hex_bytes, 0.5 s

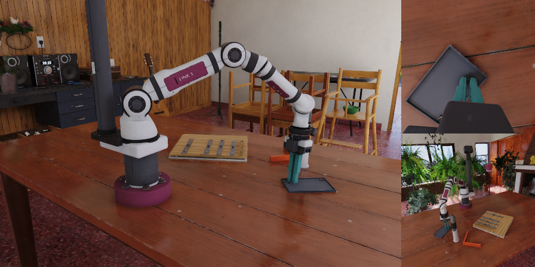R 299 442 980, -8 99 -6, -60 0 80, 6. Camera 457, 0 28 96, 100 1 0

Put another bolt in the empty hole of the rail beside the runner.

7E98AC6E274A7C377FFF8
